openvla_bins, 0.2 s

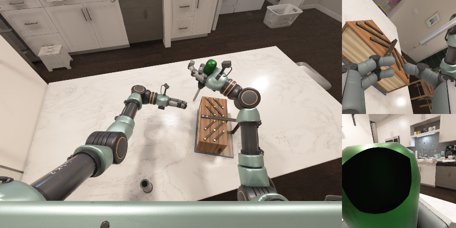R 74 -189 555, -77 -60 23, 63 -62 47, 0, tips 0 6 136, 12 -30 59, -12 -31 60. L 75 -38 718, 97 22 6, 3 15 -99, 13, tips 0 15 129, 12 -14 131, -12 -15 131. Base. Head 0 56. Camera 785, 0 -56 -83

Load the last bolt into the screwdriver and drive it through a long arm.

147 142 132 127 126 112 0 128 128 128 128 128 128 128 128 128 108 139 132 130 116 139 24 128 128 128 128 129 128 128 129 128 128 128 128 128 128
